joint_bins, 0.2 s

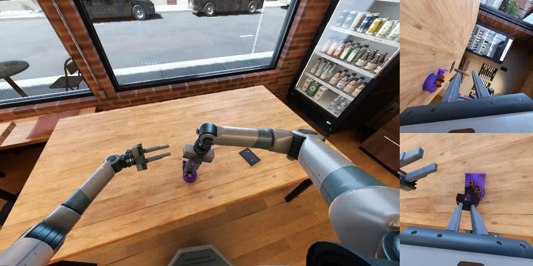R joints 59 28 -82 108 68 -73 -96, 507 -6 119, -3 33 -94, -12 -94 -32, 25. L joints 25 32 -37 75 -49 53 -158, 633 102 137, 26 -96 -8, 51 6 86, 34. Torso joints 812. Base. Camera 135 -10 778, 68 -9 -73, -13 -99 0

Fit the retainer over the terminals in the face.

133 110 114 115 122 107 130 1 128 128 128 128 128 128 128 69 128 128 128 128
